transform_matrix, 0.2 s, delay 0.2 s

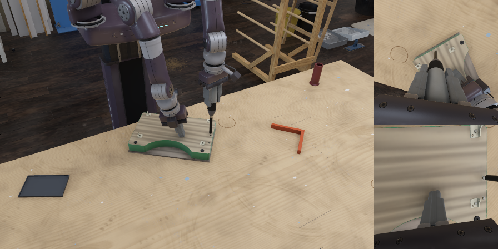R 418 12 58, 1 31 -95, 55 79 26, 0. L 469 113 207, 0 0 -100, 20 -98 0, 32. Base. Camera 1332 -429 899, -70 36 -62, 46 89 -1
right matrix: -0.834 0.552 0.006 0.418 0.527 0.793 0.305 0.012 0.164 0.257 -0.952 0.058; gripper: 0.000
left matrix: 0.980 0.200 -0.004 0.469 0.200 -0.980 0.001 0.113 -0.004 -0.002 -1.000 0.207; gripper: 0.032
base: 0.000 0.000 0.000

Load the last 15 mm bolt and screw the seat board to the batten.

right matrix: -0.834 0.552 0.005 0.418 0.527 0.793 0.305 0.012 0.164 0.257 -0.952 0.058
left matrix: 0.980 0.200 -0.005 0.466 0.200 -0.980 0.001 0.113 -0.004 -0.002 -1.000 0.221; gripper: 0.022
